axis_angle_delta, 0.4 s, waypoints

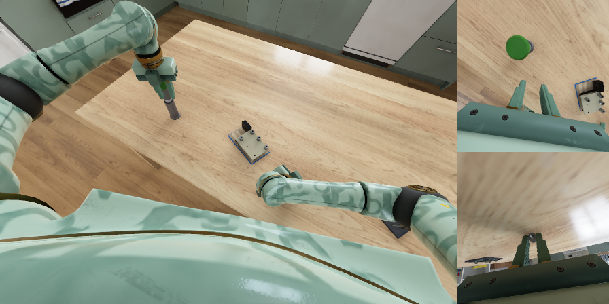R 356 -195 20, 47 -53 -71, 75 66 0, 15. L 510 301 191, 0 0 -100, 19 -98 0, 29. Base. Camera 126 12 602, 45 9 -89, 19 -98 0

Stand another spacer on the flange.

right position: 0.0 0.0 0.0; rotation: 0.78 0.61 -0.13 0.1; gripper: 2.9
left position: 0.0 0.0 0.0
base: 0.0 0.0 0.0
